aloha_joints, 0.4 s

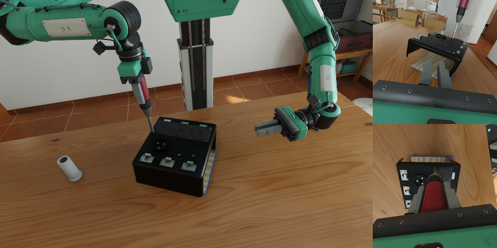R joints 59 61 -70 128 74 -92 -11, 435 -266 287, 0 1 -100, -97 26 0, 36. L joints 24 32 -46 79 -48 60 -102, 541 73 161, -1 -100 -8, -100 1 0, 11. Torso joints 786. Camera 963 -194 624, -74 7 -67, 16 98 -8
[0.419, 0.557, -0.800, 1.372, -0.846, 1.040, -1.773, 0.10, 1.024, 1.072, -1.221, 2.241, 1.285, -1.609, -0.191, 0.33, 0.786]

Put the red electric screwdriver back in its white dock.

[0.417, 0.559, -0.800, 1.377, -0.847, 1.038, -1.772, 0.10, 1.053, 1.145, -1.175, 2.249, 1.357, -1.625, -0.253, 0.00, 0.786]
